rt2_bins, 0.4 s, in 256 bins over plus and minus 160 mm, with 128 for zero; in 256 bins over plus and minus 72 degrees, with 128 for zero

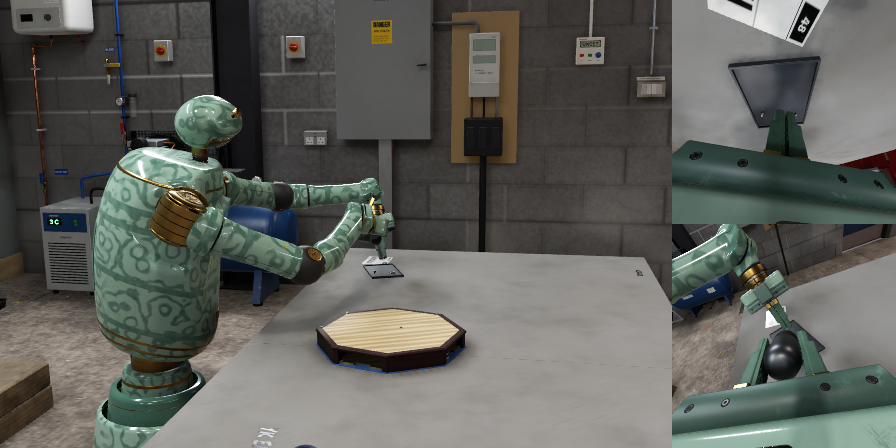R 581 284 913, 26 90 -36, 95 -30 -7, 36. L 618 433 808, 14 -50 -85, 97 -10 22, 2. Base. Camera 417 -1952 1373, 3 98 -19, 100 -3 -2

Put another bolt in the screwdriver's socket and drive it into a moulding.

0 128 128 128 128 128 128 195 126 122 132 128 128 128 255 128 128 128
